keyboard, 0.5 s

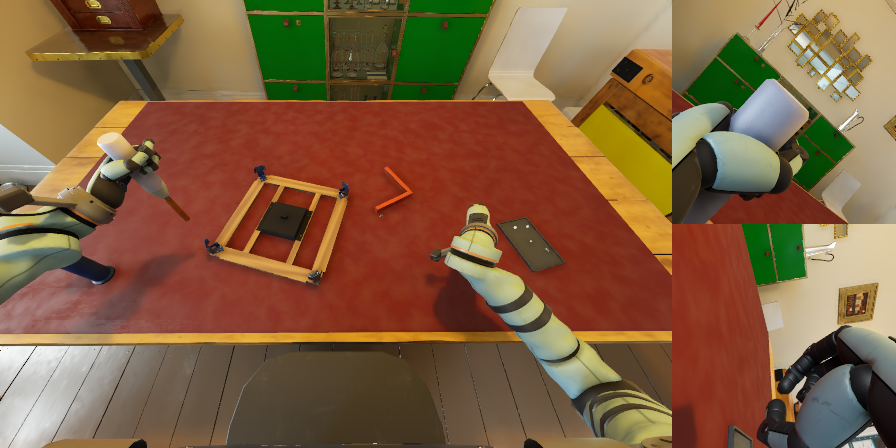R 361 466 307, 63 73 25, 13 -42 90, 2, tips 15 29 91, 15 50 92, 5 37 62. L -282 248 298, 94 -6 35, 35 4 -94, 0, tips 30 -55 86, 16 -29 61, 4 -28 61. Base. Head 0 46. Camera 540, 0 84 55, 100 0 0

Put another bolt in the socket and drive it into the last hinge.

R> d83 f14 s5 e20 j21 L> middle 1 0 0
